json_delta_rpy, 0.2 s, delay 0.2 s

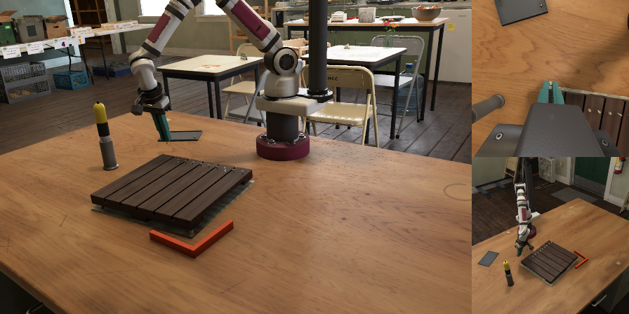R 267 -247 95, -29 -11 -95, -19 98 -5, 6. Camera 1049 673 506, -71 -59 -38, -62 78 -7

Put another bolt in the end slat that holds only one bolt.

{"arm": {"position": {"x": 19.9, "y": 22.3, "z": -5.1}, "rotation": {"roll": -1.7, "pitch": 7.2, "yaw": -1.1}, "grip": 0.00}}
